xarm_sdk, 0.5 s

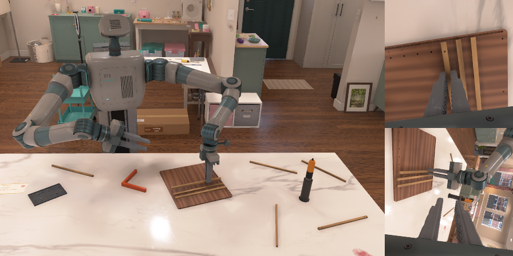R 650 37 1054, 0 91 -42, 0 42 91, 24. L 620 344 797, 0 0 -100, 100 5 0, 8. Base. Camera 1899 -187 1775, -84 29 -45, 31 95 3
right.set_servo_cartesian([650.1, 36.8, 1054.5, 114.9, -0.3, -179.9])
right.set_gripper_position(159)
left.set_servo_cartesian([619.7, 344.0, 797.3, -180.0, -0.2, 92.6])
left.set_gripper_position(56)
base.move(0.0, 0.0, 0.0)

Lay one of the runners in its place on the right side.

right.set_servo_cartesian([650.2, 36.9, 1054.0, 114.9, -0.4, -179.9])
left.set_servo_cartesian([619.8, 343.8, 792.4, -180.0, -0.1, 92.5])
left.set_gripper_position(0)
base.move(0.0, -0.1, 0.0)
